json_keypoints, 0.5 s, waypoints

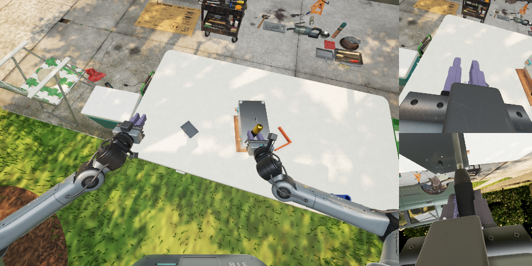R 471 -254 1089, 84 -2 -54, 3 100 1, 30. L 507 247 1187, 89 -16 -42, -18 -98 0, 18. Base. Head 0 69. Camera 216 0 1758, 36 0 -93, 0 -100 0
{"right": {"points": [370.1, -251.7, 1152.9, 470.8, -279.0, 1088.5, 472.1, -228.7, 1088.8]}, "left": {"points": [399.8, 266.4, 1237.9, 503.3, 228.0, 1187.3, 510.3, 265.4, 1187.4]}, "base": [0.0, 0.0, 0.000], "head": [0.001, 1.200]}

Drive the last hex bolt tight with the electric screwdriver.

{"right": {"points": [369.5, -251.6, 1148.8, 470.1, -264.6, 1083.8, 470.6, -244.2, 1083.7]}, "left": {"points": [399.3, 266.7, 1237.8, 502.8, 228.2, 1187.1, 509.7, 265.7, 1187.2]}, "head": [0.000, 1.200]}
